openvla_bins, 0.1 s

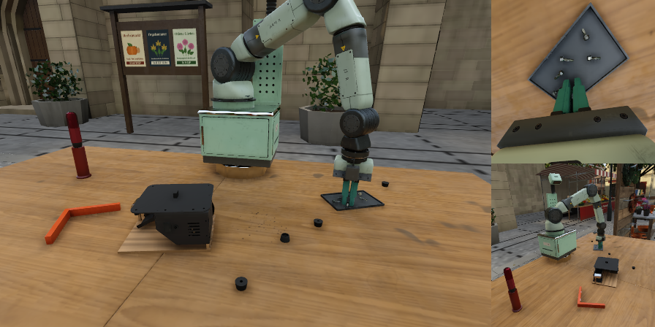R 291 103 747, 1 94 35, 92 13 -36, 8. Camera 353, 0 -95 -32

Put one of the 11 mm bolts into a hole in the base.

124 124 124 132 132 128 0
